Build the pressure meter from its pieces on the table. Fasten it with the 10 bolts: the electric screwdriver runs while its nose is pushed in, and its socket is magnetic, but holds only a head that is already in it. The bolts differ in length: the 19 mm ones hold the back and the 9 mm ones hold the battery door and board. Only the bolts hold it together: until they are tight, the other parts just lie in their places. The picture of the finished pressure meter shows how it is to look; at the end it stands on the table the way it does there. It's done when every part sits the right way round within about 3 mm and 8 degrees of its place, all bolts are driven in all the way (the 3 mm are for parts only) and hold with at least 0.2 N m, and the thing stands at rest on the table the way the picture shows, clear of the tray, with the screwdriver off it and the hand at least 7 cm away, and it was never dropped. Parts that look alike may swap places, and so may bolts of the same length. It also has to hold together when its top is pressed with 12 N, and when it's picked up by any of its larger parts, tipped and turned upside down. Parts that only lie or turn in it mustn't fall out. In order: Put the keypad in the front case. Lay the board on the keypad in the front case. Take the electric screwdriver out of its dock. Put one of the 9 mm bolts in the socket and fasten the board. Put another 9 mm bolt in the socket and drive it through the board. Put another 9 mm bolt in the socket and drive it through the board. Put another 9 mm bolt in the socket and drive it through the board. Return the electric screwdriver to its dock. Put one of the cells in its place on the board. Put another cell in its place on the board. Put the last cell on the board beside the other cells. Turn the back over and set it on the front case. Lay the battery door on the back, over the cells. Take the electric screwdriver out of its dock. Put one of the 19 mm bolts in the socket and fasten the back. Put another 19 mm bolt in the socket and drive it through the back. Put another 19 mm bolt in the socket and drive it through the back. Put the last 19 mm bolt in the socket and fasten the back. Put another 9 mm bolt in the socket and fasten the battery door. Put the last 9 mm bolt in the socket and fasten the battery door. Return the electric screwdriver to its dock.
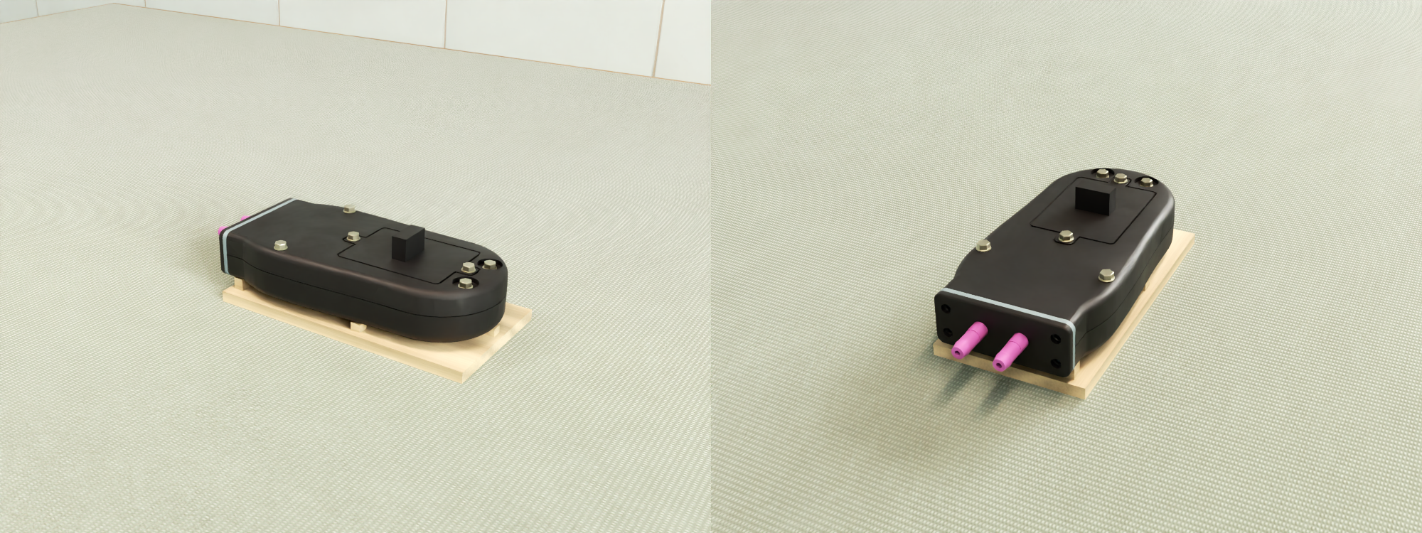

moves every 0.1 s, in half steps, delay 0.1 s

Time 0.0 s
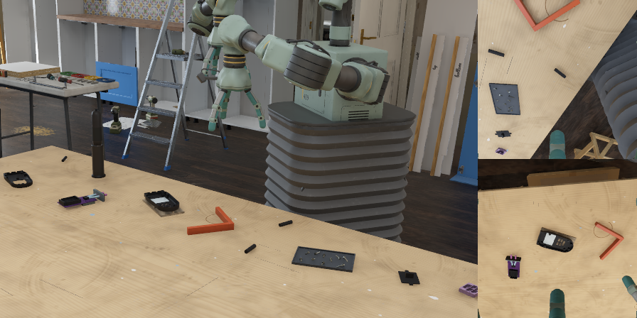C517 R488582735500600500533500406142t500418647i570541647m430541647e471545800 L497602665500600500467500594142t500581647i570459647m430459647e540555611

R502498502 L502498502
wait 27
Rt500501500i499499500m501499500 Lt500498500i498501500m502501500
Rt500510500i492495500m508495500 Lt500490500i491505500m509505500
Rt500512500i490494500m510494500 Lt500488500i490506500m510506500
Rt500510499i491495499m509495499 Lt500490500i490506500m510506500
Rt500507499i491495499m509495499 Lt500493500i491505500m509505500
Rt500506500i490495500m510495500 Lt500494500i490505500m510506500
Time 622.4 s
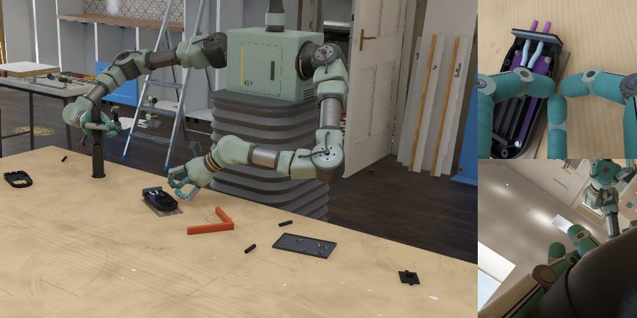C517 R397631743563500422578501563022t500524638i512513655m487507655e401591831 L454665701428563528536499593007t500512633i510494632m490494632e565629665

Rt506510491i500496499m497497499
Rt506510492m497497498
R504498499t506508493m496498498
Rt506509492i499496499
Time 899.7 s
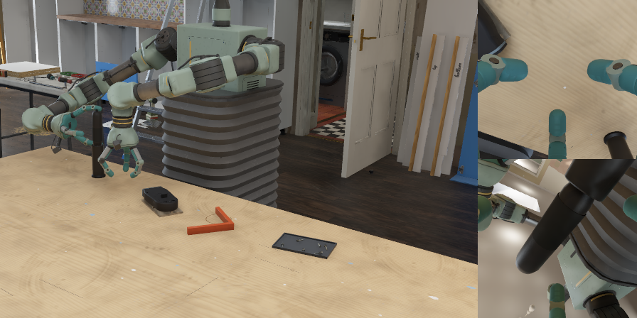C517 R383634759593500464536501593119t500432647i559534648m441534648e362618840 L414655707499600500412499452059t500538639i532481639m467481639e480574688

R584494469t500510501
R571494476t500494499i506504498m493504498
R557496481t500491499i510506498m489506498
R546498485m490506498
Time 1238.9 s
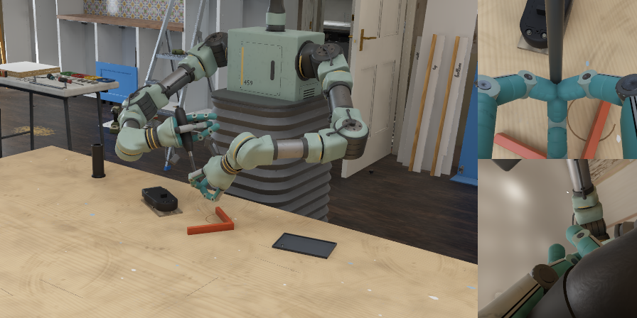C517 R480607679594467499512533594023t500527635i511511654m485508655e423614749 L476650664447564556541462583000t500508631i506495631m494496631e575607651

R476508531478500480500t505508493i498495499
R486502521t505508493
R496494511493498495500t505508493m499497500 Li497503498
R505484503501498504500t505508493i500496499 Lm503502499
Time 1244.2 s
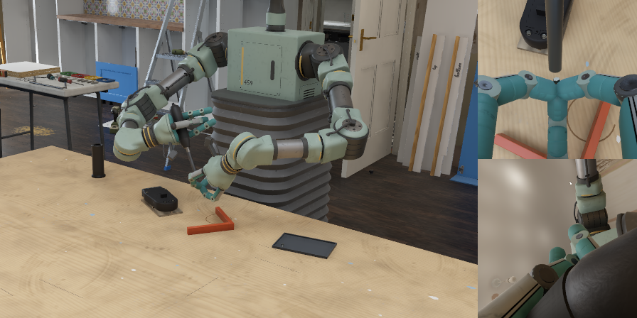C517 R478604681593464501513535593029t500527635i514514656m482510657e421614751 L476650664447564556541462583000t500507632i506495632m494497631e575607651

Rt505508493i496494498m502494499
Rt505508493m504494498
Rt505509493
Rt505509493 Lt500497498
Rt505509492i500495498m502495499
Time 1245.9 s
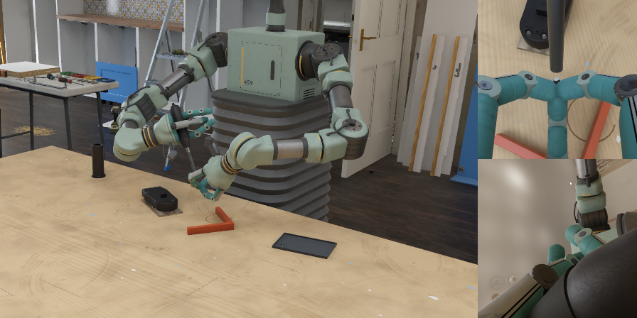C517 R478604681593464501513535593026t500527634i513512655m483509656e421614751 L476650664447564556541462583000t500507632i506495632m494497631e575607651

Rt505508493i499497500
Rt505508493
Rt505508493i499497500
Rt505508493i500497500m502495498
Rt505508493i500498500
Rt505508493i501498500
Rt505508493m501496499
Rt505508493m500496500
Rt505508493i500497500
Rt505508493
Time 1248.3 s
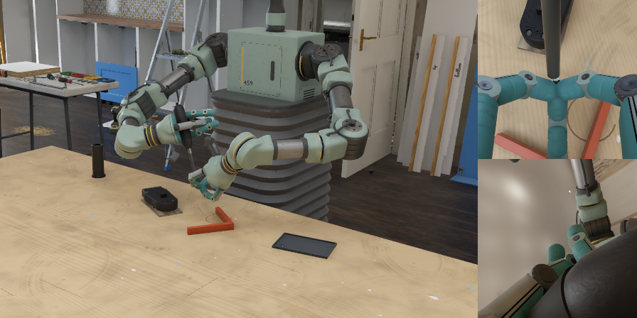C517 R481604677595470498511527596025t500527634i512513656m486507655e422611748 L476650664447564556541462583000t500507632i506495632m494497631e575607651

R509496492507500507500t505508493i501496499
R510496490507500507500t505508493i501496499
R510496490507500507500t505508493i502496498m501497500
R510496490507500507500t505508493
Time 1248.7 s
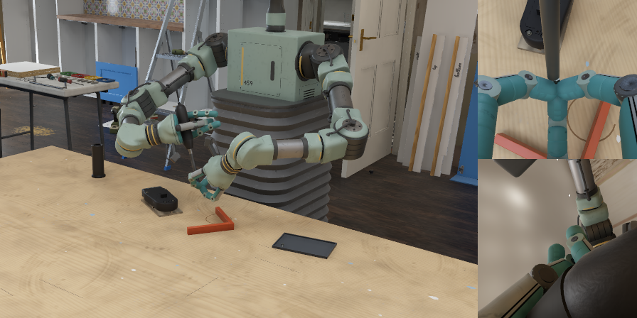C517 R483604674596473497510523597025t500527634i512513656m485508655e422610746 L476650664447564556541462583000t500507632i506495632m494497631e575607651

R507496493507500505500t505508493i503497498m500497500
R504498497t505508493i504498499
R502500500t505508493i507500500
Rt505508493i508501501
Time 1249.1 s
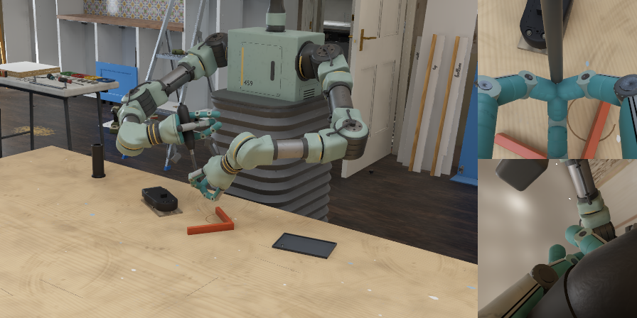C517 R484604673597475496509520598026t500527634i513511653m485509656e422609746 L476650664447564556541462583000t500507632i506495632m494497631e575607651

R501500504t505508493i502498501
R501500504t505508493i499497501
R501500504t505508493i497497500m501495499
R501500504t505508493i497497500
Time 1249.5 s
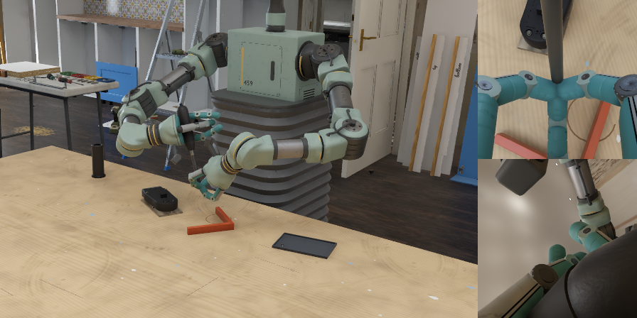C517 R483605673597475496509520598027t500527634i515512655m485509656e422609745 L476650664447564556541462583000t500507632i506495632m494497631e575607651

Rt505508493
R501500506t505508493i498497500
Rt505508493i498497500
R499500506t505508493i500499500
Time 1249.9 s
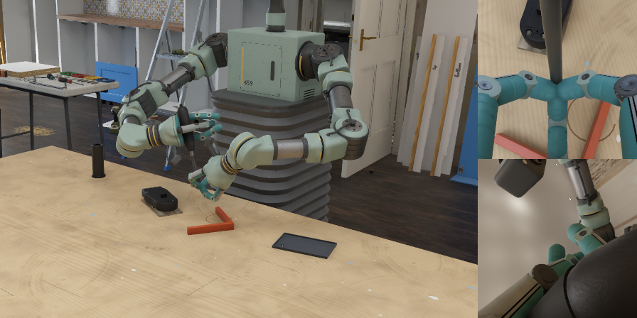C517 R484606673597475496509520598026t500527634i514512655m485508655e423609745 L476650664447564556541462583000t500507632i506495632m494497631e575607651

R492500512495500495500t505508493i498498500
R480500522487500486500t505508493i497497499m500496500
R470502532482500479500t505508493
R463504538477500474500t505508493
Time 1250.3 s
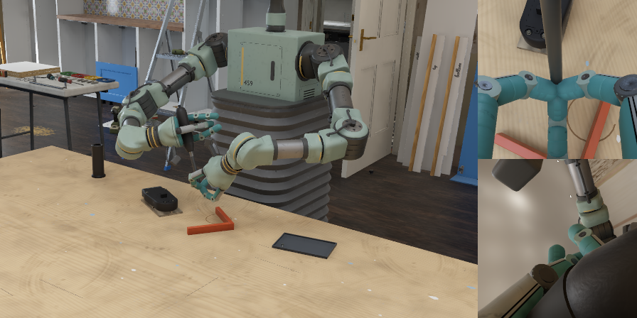C517 R481606676595468498511526596027t500527634i512512655m482510656e423611747 L476650664447564556541462583000t500507632i506495632m494497631e575607651

R463506538476500472500t505508493i497496499m503494498
R464508536476500472500t505508493i497496499m505493498
R469508530479500476500t505508493m503494498
R471508528481500477500t505508493m500495499
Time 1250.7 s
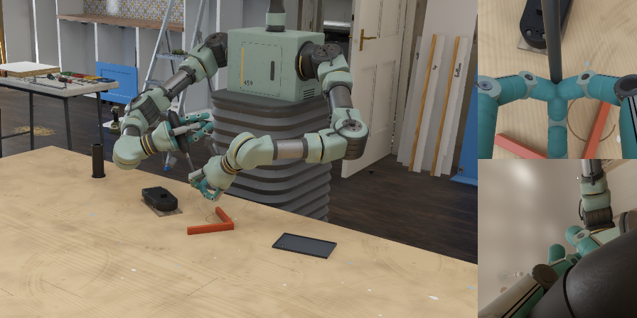C517 R475607680590456502515534593024t500527634i511512654m485507655e425617748 L476650664447564556541462583000t500507632i506495632m494497631e575607651

R480506520487500484500t505508493
R486500513t505508493
R495494507t505508493i499496500m500497500
R499492506500498500500t505508493
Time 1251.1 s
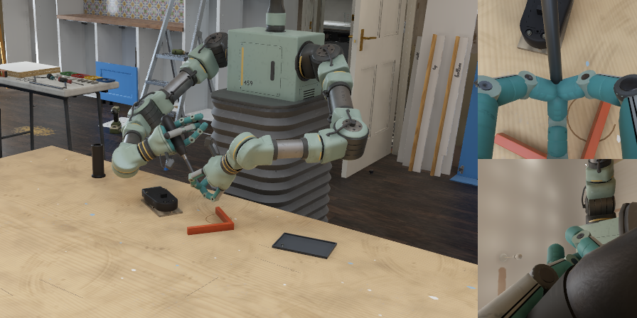C517 R472608682586450504518538591024t500527634i511512655m485507655e427619748 L476650664447564556541462583000t500507632i506495632m494497631e575607651

Rt505508493i500497500
R501496504t505508493i500497500
R503498504500500502500t505508493
Rt505508493i500496500m501496499
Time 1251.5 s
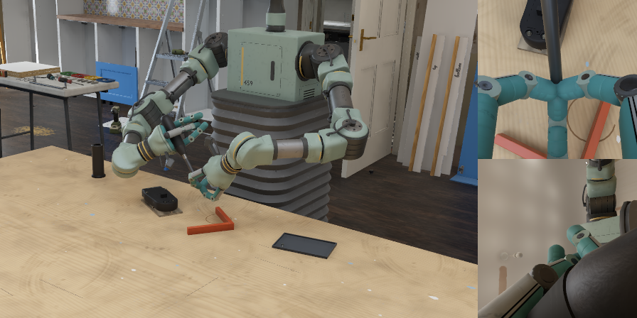C517 R472608682586450505517538591027t500527634i513513656m484508656e427619748 L476650664447564556541462583000t500507632i506495632m494497631e575607651

R505496503501500504500t505508493
R505492503503500504500t505508493i499495500m501496499
R504488501503500506500t505508493i500496500m501497499
R506482501506500509500t505508493i500496500
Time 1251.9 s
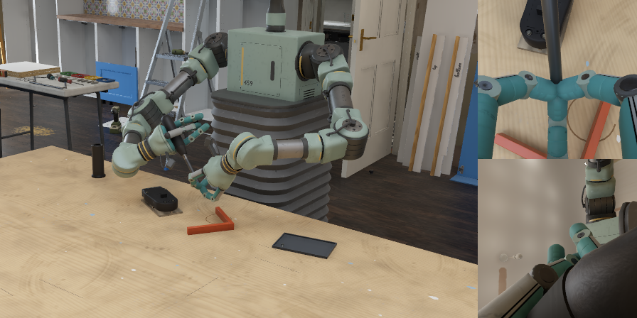C517 R473608682587451504517537591028t500527634i516515657m485507655e427618748 L476650664447564556541462583000t500507632i506495632m494497631e575607651

R506478501508500511500t505508493i497494499
R506474501508500511500t505508493i496494499m501496499
R504476501508500509500t505508493i496493498m502496499
Rt505508493e488482500
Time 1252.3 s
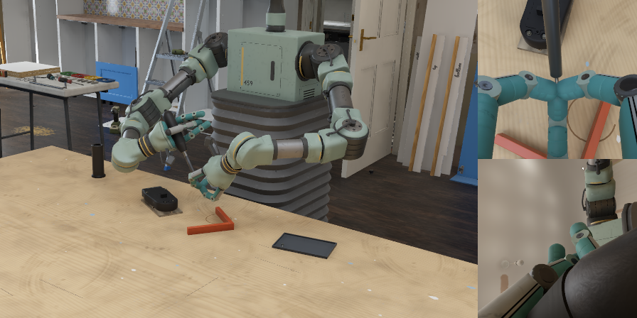C517 R474605682589454503515534593025t500527634i514513656m486507654e424617749 L476650664447564556541462583000t500507632i506495632m494497632e575607651

Rt505508493 L501498504t500496498i495504497m504502497
R501496504t505508493i498495499 Lt500496497i495504496m505503496
R501498504498500500500t505508493 Lt500495497i494505495m506503496
Rt505508493m500497500 L500496502t500495497i494505495m507503495
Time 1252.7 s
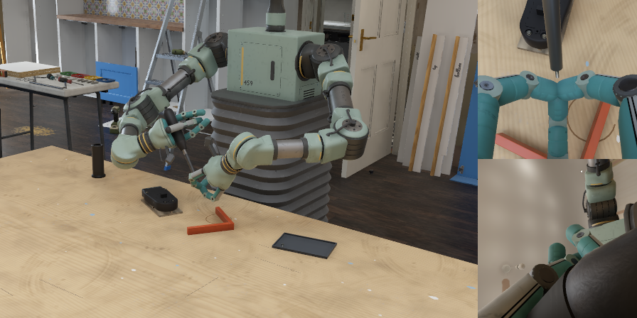C517 R474605681589455502515533593023t500527634i512511655m487507654e423615750 L476650664447564556541462583000t500507632i505496632m494497631e575607651

R503496504t505508493 Li493505495
Rt505508493m499497500 Lm507504495
Rt505508493i499497499m498497501
Rt505508493m497497501 Lt500495496
Rt505508493i500497500m498497500 Lt500494496m508504494
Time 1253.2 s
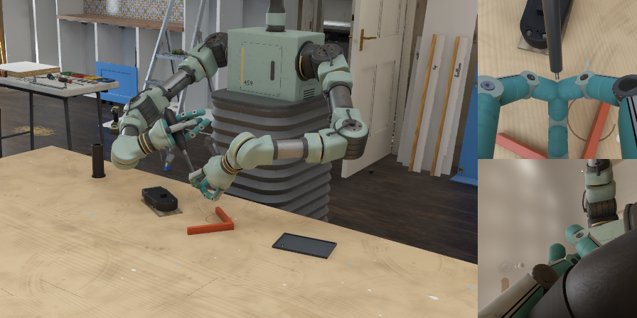C517 R474605681589455502515534593025t500527634i511511655m484509656e423616749 L476650664447564556541462583000t500506632i505497632m494498632e575607651

Rt505508493m498497500
Rt505508493i500497500m501495499
Rt505508493m501495499
Rt505508493
Rt505508493
Rt505508493i500497500m502494499
Rt505508493m500495499
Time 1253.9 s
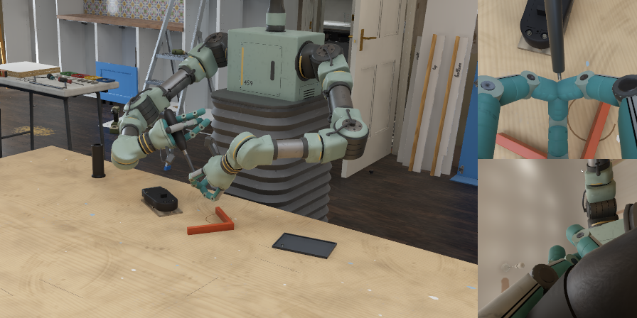C517 R474605681589455502515534593027t500527635i514513656m484509656e424616749 L476650664447564556541462583000t500506632i505497632m494498632e575607651

Rt505508493m501494498
Rt505508493m499496499
Rt505508493m501495498
Rt505509493i498496499m499496499
Rt505509493m500495498
Rt505509492m498496498
Rt505510491m500495497
Rt505510491m497496498
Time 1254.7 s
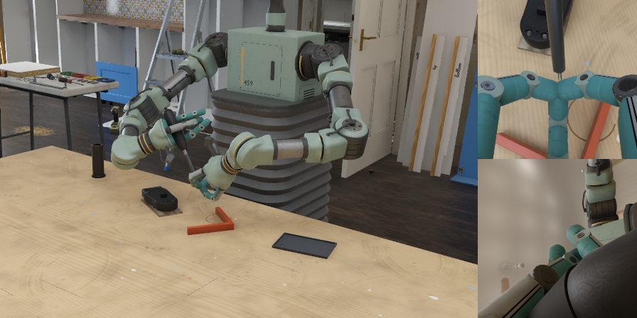C517 R474605681589455502515534593024t500526636i512512655m486507655e423616749 L476650664447564556541462583000t500506632i505497632m494498632e575607651

Rt505509492m496497498
Rt505509492m493500500
Rt505508493m492501501
Rt505508493m499498500
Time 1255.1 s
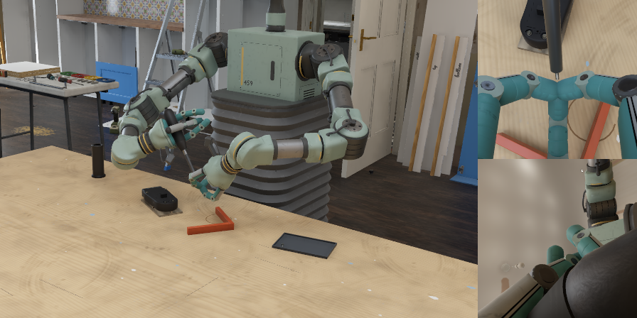C517 R474605681589455502515534593026t500527634i512512655m482508653e423616749 L476650664447564556541462583000t500506632i505497632m494498632e575607651

Rt505508493m502497500
Rt505508493
Rt505508493m502497500
Rt505508493i500497500m502497500
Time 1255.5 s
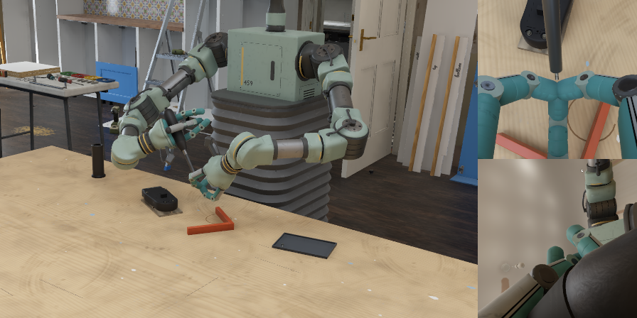C517 R474605681589455502515534593026t500527634i513513656m484508655e423616749 L476650664447564556541462583000t500506632i505497632m494498632e575607651

Rt505508493
Rt505508493m502498500
Rt505508493m502498500
Rt505508493m503497500
Rt505508493
Rt505508493i499496499m501497500
Rt505508493m503496499
Rt505508493
Rt505508493i499496500
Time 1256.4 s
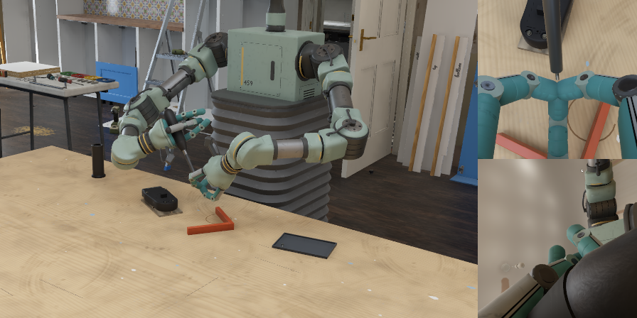C517 R474605681589455502515534593025t500527634i512512655m485509655e423616749 L476650664447564556541462583000t500506632i505497632m494498632e575607651

R497492507t505508493
R490484512502502502500t505508493i499496500m503495499
R480480514506506501500t505508493 L504498501t500495497m507503495
R468486512514512499500t505508493i500497500 L511496494498500500500t500498498i497502497m503501497
R457496508522520498500t505508493i498496499 L512500498496498499500t500503500i503499500m498498500
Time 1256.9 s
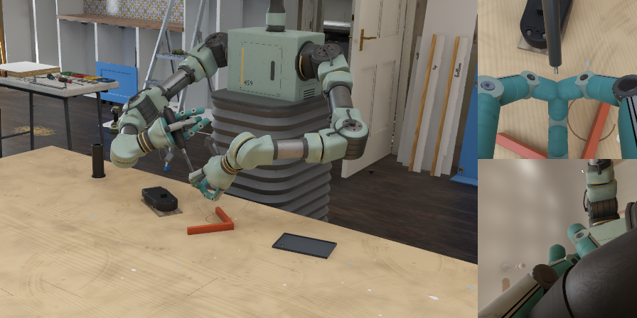C517 R472603682589455500516532593026t500527634i514513656m485508655e421615753 L476650664447564556541462583000t500506632i505497632m494497632e575607651

R446504506530526496500t505508493 L502508520490494500500t500506501i505497501m495497501
R440508506534530495500t505508493 L485518550485490499500t500505501
R438510504536534495500t505508493i499496499 L474526576482486500500m497498501
R438512504536534495500t505508493 L467528590480484500500
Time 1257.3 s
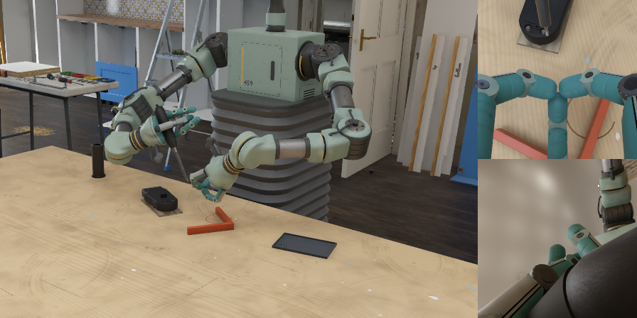C517 R463604682586454479531516594025t500527634i512512655m485508655e415617764 L475653668445567550537467587007t500512633i509494633m490495633e577608651

R437510502538534497500t505508493 L462528595480484500500i501500500
R439510502538534497500t505508493 L460526596480484502500
R441512499538534497500t505508493 L460524596480484502500
R441514499538534495500t505508493m502495500 L462524595480486502500
